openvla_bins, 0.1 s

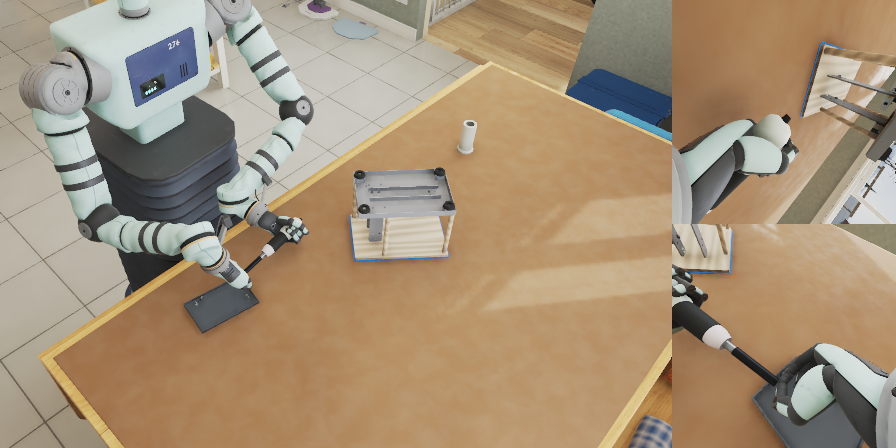R -228 127 1392, -13 18 97, 71 70 -3, 0, tips 14 35 90, 16 43 92, 6 37 56. L -78 25 1428, 76 18 -62, -35 -69 -63, 0, tips 30 -54 86, 16 -29 61, 4 -28 60. Base. Camera 1892, 1 -69 -72

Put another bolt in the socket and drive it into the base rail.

127 129 127 128 128 128 0 128 124 128 127 132 128 128 128 129 128 128 128 128 128 128 0 128 128 128 128 128 128 128 128 128 128 128 128
